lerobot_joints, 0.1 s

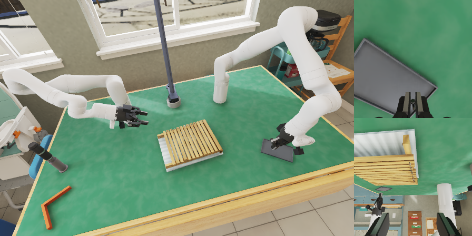R joints -81 70 -86 140 -161 -32 -106, 277 -199 190, 1 87 -50, -100 1 0, 62. L joints -22 48 -15 83 7 59 9, 549 420 65, -13 -12 -98, -2 -99 12, 6. Camera 908 -95 795, -69 8 -72, 21 97 -10
{"right_j1.pos": -80.7, "right_j2.pos": 70.3, "right_j3.pos": -85.9, "right_j4.pos": 140.4, "right_j5.pos": -160.8, "right_j6.pos": -31.6, "right_j7.pos": -105.9, "right_grip.pos": 73, "left_j1.pos": -22.1, "left_j2.pos": 48.2, "left_j3.pos": -15.0, "left_j4.pos": 83.2, "left_j5.pos": 6.6, "left_j6.pos": 58.8, "left_j7.pos": 8.9, "left_grip.pos": 7}

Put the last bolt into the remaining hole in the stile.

{"right_j1.pos": -80.7, "right_j2.pos": 70.2, "right_j3.pos": -85.9, "right_j4.pos": 140.4, "right_j5.pos": -160.8, "right_j6.pos": -31.6, "right_j7.pos": -105.9, "right_grip.pos": 73, "left_j1.pos": -26.9, "left_j2.pos": 48.0, "left_j3.pos": -22.3, "left_j4.pos": 86.6, "left_j5.pos": 5.5, "left_j6.pos": 61.0, "left_j7.pos": 21.5, "left_grip.pos": 7}
